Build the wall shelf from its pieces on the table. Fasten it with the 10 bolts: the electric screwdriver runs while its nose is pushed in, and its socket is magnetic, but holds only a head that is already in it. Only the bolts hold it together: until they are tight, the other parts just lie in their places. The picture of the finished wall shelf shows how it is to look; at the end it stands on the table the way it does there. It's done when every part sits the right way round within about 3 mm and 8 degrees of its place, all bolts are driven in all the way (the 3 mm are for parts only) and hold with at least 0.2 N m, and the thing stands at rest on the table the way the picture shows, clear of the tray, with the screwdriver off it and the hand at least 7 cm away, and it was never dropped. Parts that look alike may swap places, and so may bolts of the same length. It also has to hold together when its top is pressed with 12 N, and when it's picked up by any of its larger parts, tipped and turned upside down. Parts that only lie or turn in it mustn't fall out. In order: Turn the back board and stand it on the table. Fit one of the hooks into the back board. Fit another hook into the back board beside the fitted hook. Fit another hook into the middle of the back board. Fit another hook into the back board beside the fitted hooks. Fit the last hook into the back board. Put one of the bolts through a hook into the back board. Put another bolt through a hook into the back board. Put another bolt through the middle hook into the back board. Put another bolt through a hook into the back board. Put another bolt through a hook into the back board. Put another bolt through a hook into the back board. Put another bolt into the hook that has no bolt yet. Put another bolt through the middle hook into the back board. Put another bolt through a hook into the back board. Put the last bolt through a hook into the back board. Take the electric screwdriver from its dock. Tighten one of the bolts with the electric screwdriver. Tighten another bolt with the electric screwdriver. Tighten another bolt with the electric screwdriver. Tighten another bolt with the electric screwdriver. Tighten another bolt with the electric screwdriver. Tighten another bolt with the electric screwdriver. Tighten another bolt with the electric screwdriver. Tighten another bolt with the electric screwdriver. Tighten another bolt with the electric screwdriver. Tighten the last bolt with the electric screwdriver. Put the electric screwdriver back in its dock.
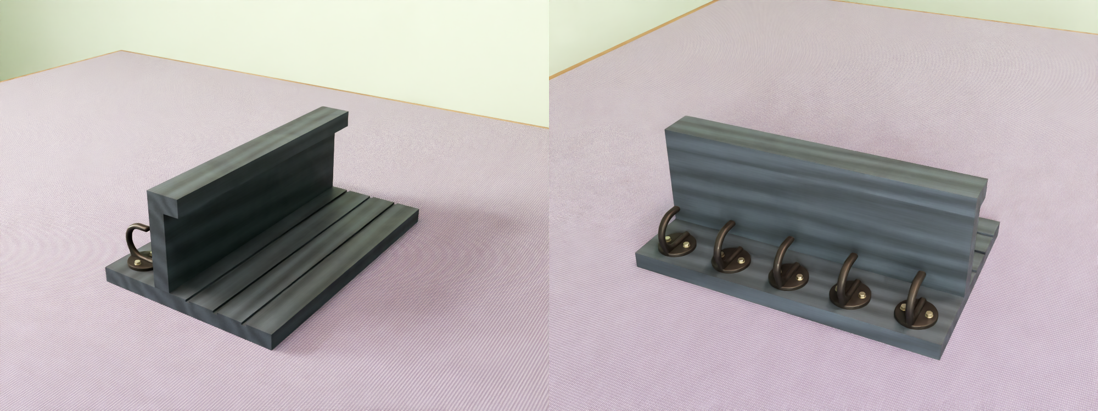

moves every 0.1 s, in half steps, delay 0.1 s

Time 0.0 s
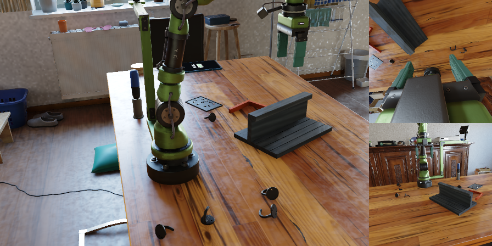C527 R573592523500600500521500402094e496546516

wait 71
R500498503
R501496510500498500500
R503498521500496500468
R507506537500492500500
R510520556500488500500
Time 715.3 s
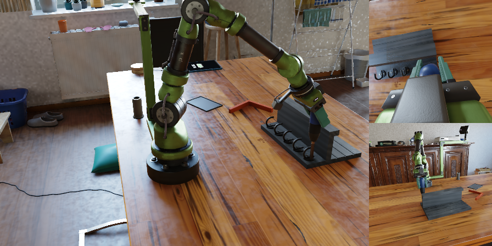C527 R599639517551585515530498405040e505548510

hold
hold
R499500501
R499486501
R499480501
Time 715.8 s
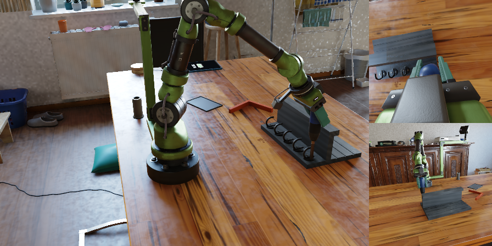C527 R599638517551585515531498405040e504548510

hold
hold
hold
hold
hold
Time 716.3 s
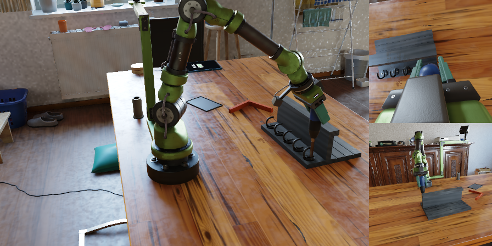C527 R599637517551585515530499405040e503548511

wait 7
R500496500
R500490500
R500480500
R500466500
R497454503
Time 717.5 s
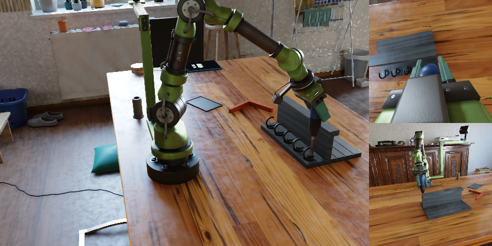C527 R599634517551585515530499405040e502548511

R488446514
R477444529
R464452549
R453462567
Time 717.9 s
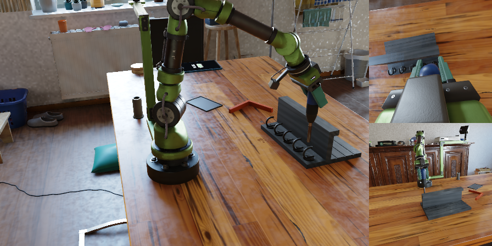C527 R596623521551585515530498405040e495546513

R448474580496494501500
R452480587493488504500
R458488593487478506500
R462492597481470509500
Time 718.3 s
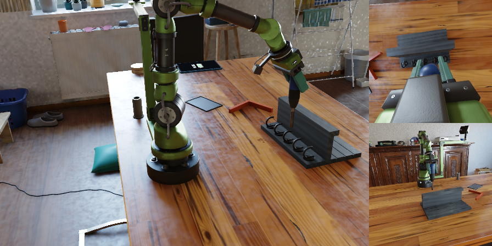C527 R586618539549586514536495407040e485545517

R462494600477462510500
R459496600477458510500
R455498598478454512500
R450500597480454513500
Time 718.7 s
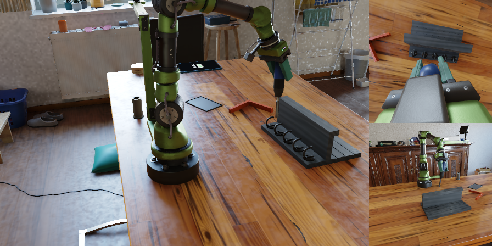C527 R577617560539592511561484422040e487545518

R448504594481456512500
R443506592483456511500
R439506591485456511500
R435506589487458512500
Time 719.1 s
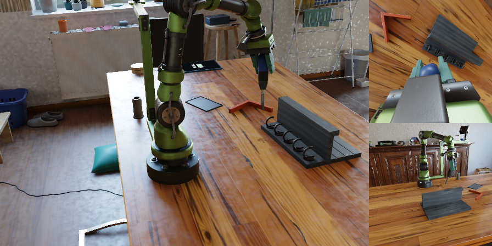C527 R566618580527596509584481449040e495546520

R430506583487458512500
R424504580488458514500
R419502574491458514500e537514526
R413502568492458512500
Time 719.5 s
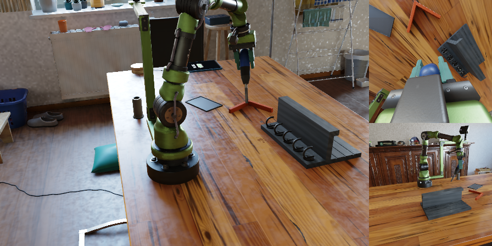C527 R550619598515599506597486480040e503549526

R411500563492458512500
R407500561494456514500
R405500557494456514500
R404498550497456514500
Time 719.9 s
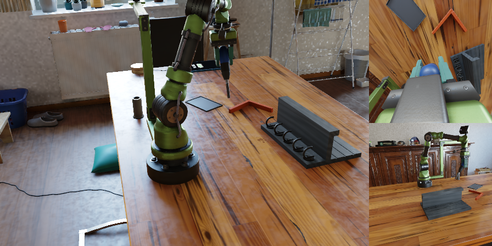C527 R531620611504600504599496512040e509552533

R399494544498454515500
R398494539498454515500
R394494532499452517500
R393492525502452517500
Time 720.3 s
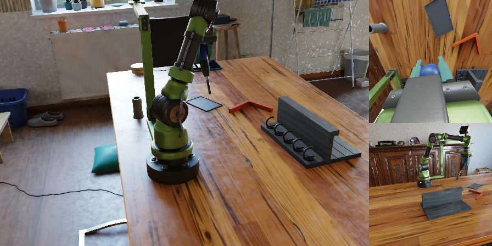C527 R509619620492600501589507544040e511555541

R390490516503450519500
R388488511505446520500
R390484501507442523500
R393484492512440525500e511514517
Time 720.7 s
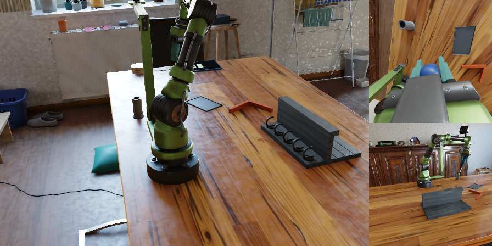C527 R486617624478597498564516575040e511558547

R399484487514438525500
R406484483517436528500
R413484479521436529500
R423488475523440528500
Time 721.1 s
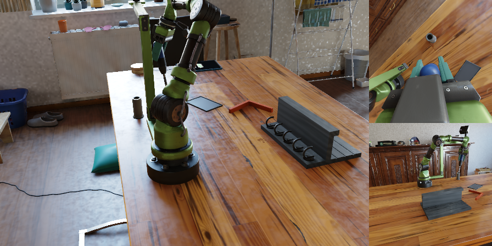C527 R464614621461592495519514597040e513560550

R424492480520450525500
R424500491516462518500
R425512504511478512500
R433528515505490506500
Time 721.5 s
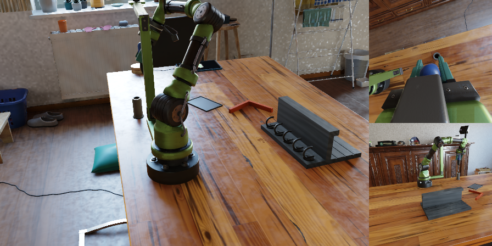C527 R448614618449585491484500599040e516564553

R453546516
R472558514
R488562508
R499560501
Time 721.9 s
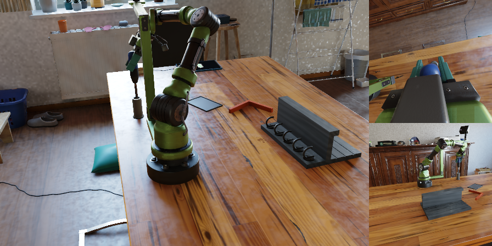C527 R439625620447585491482499598040e513568561

R503550500
R501536501
R500518500
hold
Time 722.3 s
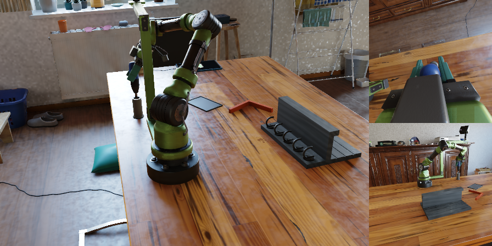C527 R438634621447585491482499598040e515572564

hold
R501498501
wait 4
R500500500
R501506501
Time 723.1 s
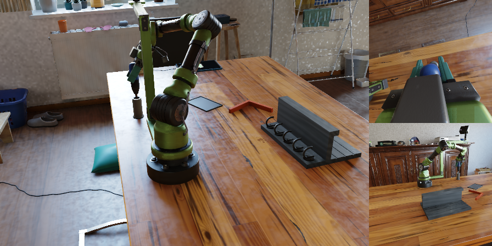C527 R439635621447585491482499598040e515572564

R501518501
R501528501
R501530501
R503526500
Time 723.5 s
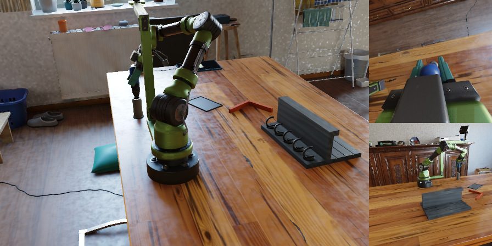C527 R439639621447585491482499598040e515573565

R501516499
R500506500
hold
hold
hold
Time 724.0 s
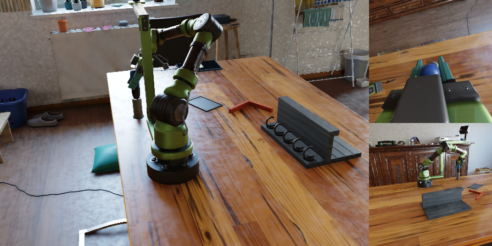C527 R439642621447584491482499598040e516575566

hold
R501502501501500499518
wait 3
R500502500
hold
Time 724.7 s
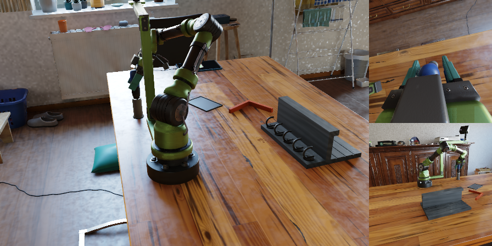C527 R439643621448585492482499598058e516575566

R499500499
hold
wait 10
R499494499
R496486498
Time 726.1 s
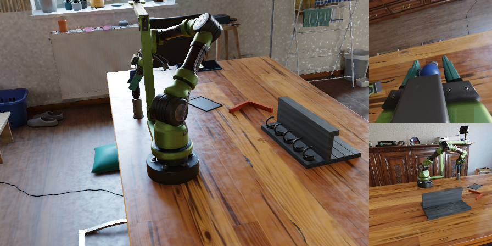C527 R439643621448585492482499598058e516575566

R493472498e499496496
R493462498
R504458499
R518460502
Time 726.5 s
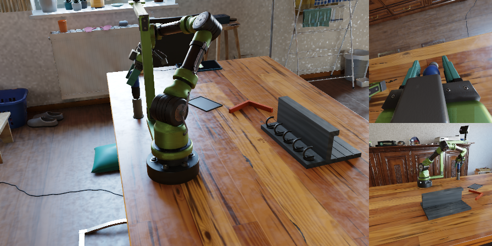C527 R437636620448585492482499598058e515573565

R539466507
R558474510
R570480512
R570482512
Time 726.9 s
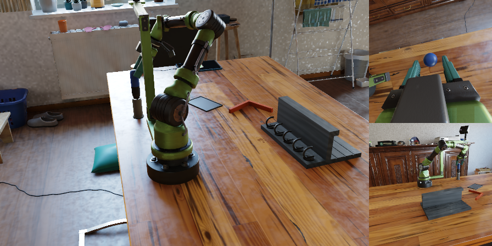C527 R447629622448585492482499598058e517571561

R559486511
R544490506
R524494502
hold
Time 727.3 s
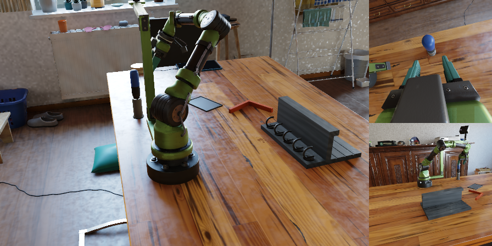C527 R458626624447585492482499598058e521571558

hold
hold
hold
hold
